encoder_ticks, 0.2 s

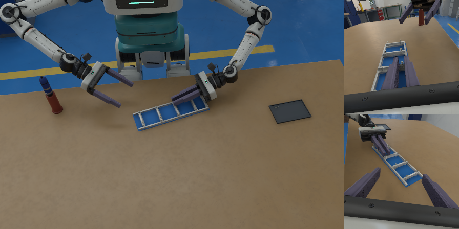R joints 64 73 -99 125 -43 10 -79, 391 -93 853, 33 84 -42, 93 -36 0, 109. L joints 1 58 -35 107 -42 36 -100, 387 116 795, 31 -92 -25, -95 -32 1, 14. Torso joints 314. Base. Camera 1350 150 1920, -62 -3 -78, 1 100 -5
2772,2881,921,3468,1562,2165,1146,109,2055,2712,1648,3263,1566,2455,910,14,314,0,0,2048

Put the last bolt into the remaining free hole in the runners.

2772,2881,921,3468,1562,2165,1146,109,2050,2722,1654,3274,1570,2453,913,14,314,0,0,2048
